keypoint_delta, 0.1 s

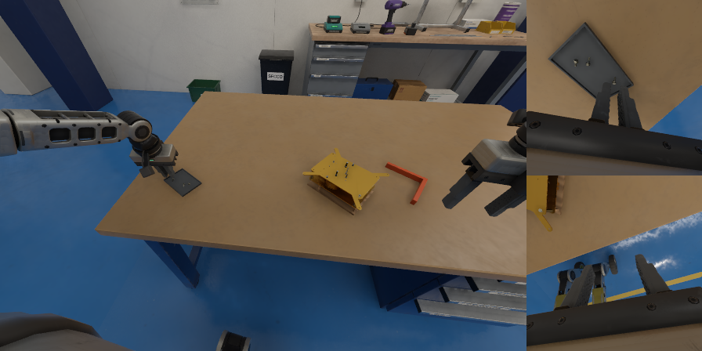R 381 292 217, 0 100 0, 97 0 -24, 60. L -315 458 469, -1 97 22, -100 0 -1, 12. Base. Head 14 45. Camera 504, 0 71 71, 100 0 0

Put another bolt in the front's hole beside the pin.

R500500500 L500517509500500500500500501
